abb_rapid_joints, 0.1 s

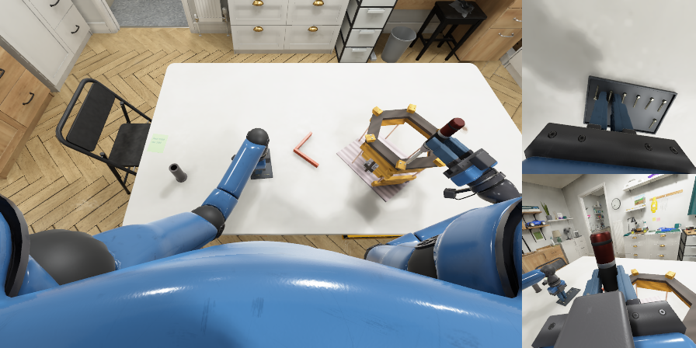R joints 68 12 106 94 -98 -62, 424 -482 351, 86 51 0, 51 -86 0, 29. L joints -26 19 74 0 -94 -59, 507 12 15, 0 0 -100, 99 10 0, 12. Torso joints 681. Base. Head 0 64. Camera 91 0 826, 44 0 -90, 0 -100 0
T_ROB_R: MoveAbsJ [68.0,11.8,105.6,94.1,-97.6,-62.2], vmax, fine, tool0;
T_ROB_R: g_MoveTo 29.4;
T_ROB_L: MoveAbsJ [-25.5,19.2,74.5,-0.1,-93.6,-58.7], vmax, fine, tool0;
T_ROB_L: g_MoveTo 12.2;
Set_torso [681.3];
Set_base [0.0,0.0,0.0];
Set_head [0.1,64.1];

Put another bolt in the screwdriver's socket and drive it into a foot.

T_ROB_R: MoveAbsJ [68.0,11.6,105.2,94.1,-97.6,-62.7], vmax, fine, tool0;
T_ROB_R: g_MoveTo 0.0;
T_ROB_L: MoveAbsJ [-25.5,19.2,74.2,-0.1,-93.4,-58.7], vmax, fine, tool0;
T_ROB_L: g_MoveTo 7.2;
Set_base [0.1,0.0,0.0];
Set_head [0.2,64.1];
